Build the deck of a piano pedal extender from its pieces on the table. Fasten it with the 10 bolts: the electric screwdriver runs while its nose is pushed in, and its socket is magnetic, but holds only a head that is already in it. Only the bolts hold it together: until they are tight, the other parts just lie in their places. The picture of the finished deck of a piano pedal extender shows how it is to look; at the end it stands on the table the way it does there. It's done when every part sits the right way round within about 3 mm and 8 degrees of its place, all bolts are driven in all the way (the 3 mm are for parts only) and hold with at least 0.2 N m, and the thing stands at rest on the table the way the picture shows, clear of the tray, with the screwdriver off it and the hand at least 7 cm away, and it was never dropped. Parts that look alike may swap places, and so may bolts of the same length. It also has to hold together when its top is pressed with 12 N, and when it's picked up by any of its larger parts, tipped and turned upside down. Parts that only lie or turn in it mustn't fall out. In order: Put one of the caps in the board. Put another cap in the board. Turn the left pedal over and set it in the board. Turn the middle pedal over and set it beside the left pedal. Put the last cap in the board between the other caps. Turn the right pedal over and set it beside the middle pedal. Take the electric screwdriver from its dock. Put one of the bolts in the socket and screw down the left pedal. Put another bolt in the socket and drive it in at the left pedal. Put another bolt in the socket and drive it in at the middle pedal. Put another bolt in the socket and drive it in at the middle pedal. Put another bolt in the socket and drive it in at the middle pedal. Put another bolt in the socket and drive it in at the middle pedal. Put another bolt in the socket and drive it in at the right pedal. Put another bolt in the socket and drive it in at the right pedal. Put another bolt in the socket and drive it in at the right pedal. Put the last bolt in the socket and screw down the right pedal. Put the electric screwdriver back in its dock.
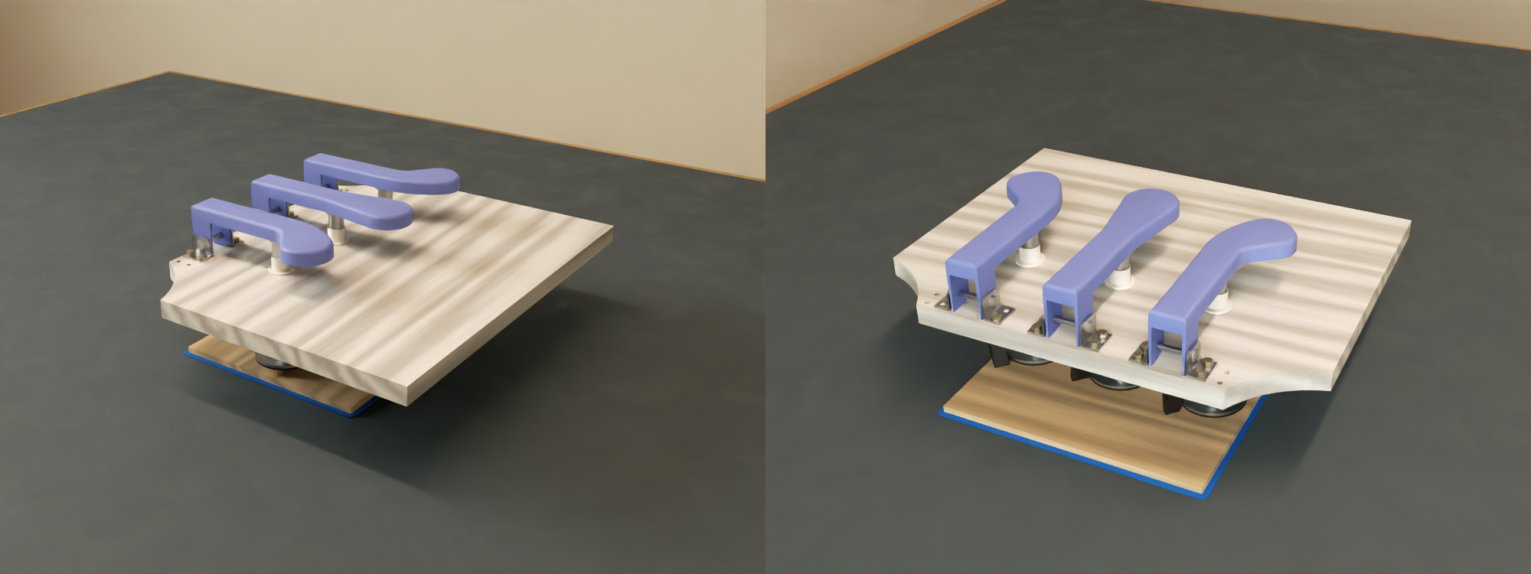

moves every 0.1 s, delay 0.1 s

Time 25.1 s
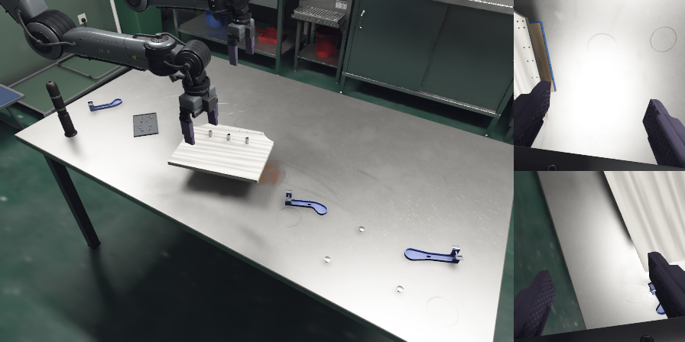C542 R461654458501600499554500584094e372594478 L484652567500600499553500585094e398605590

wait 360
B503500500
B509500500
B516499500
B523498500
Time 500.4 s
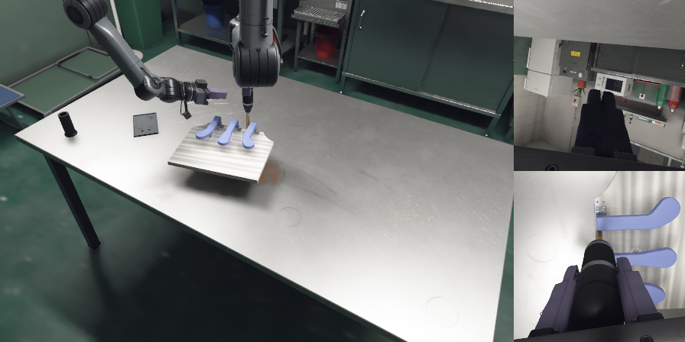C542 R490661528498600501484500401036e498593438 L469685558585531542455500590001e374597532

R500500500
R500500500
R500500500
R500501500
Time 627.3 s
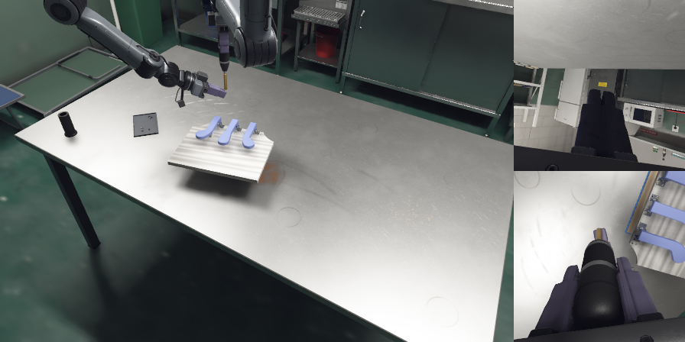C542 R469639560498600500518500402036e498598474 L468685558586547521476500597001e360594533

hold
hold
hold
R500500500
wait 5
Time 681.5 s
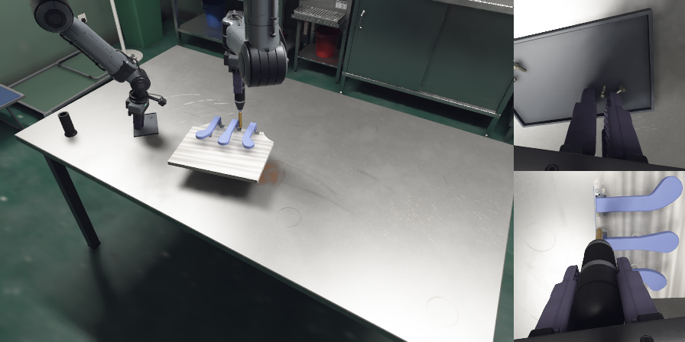C542 R483660530498600501484500401036e502594442 L383722558479598503485500401012e355594519

hold
hold
hold
hold
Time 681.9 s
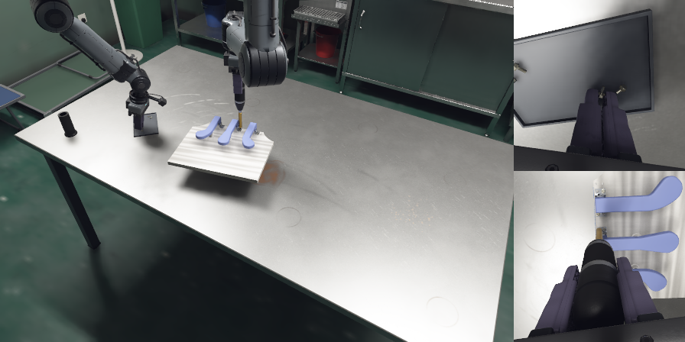C542 R483660530498600501484500401036e501594441 L383722558479598503485500401006e355594520

hold
hold
hold
R500499500
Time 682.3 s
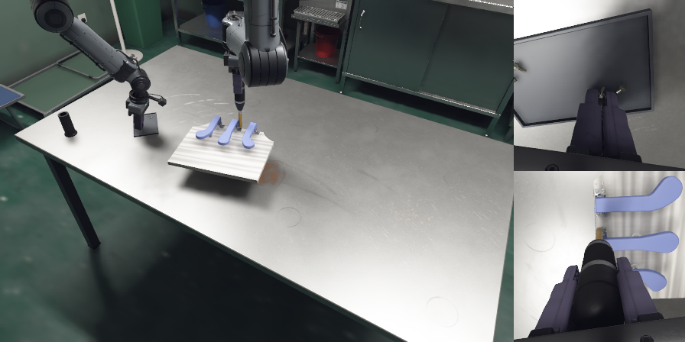C542 R483660530498600501484500401036e502594441 L383722558479598503485500401006e355594520

hold
R500500500
hold
hold
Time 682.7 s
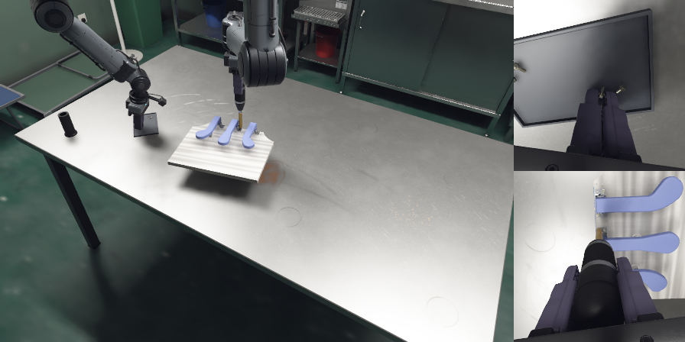C542 R483661530497600501484500401036e501594441 L383722558479598503485500401006e355594520

R499499500
R500500500
hold
hold
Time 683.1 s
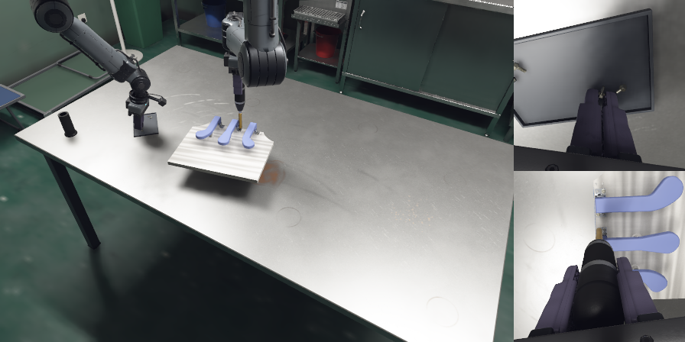C542 R483661530498600501484500401036e501594441 L383722558479598503485500401006e355594520

hold
hold
hold
hold
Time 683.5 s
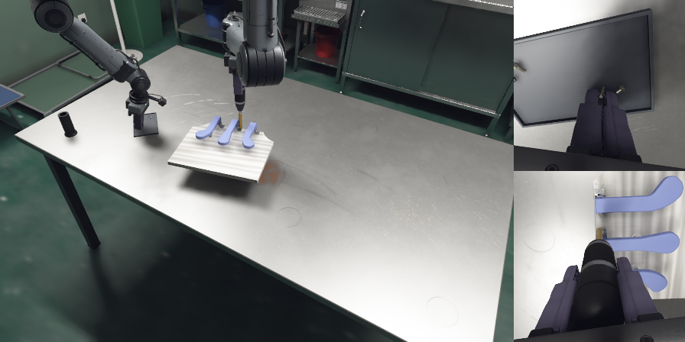C542 R483661530498600501484500401036e501594441 L383722558479598503485500401006e355594520

hold
hold
hold
hold
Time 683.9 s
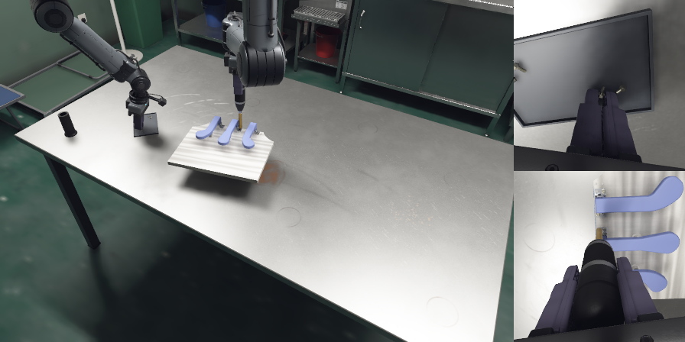C542 R483661530497600501484500401036e501594441 L382722558479598503485500401006e355594520

hold
hold
hold
hold
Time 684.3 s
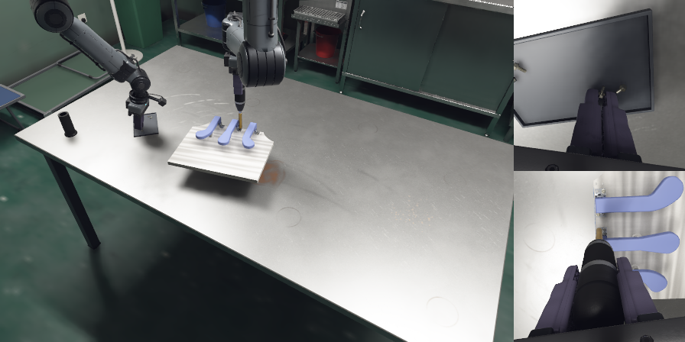C542 R483661530497600501484500401036e501594441 L383722558479598503485500401006e355594520

hold
hold
hold
hold
hold
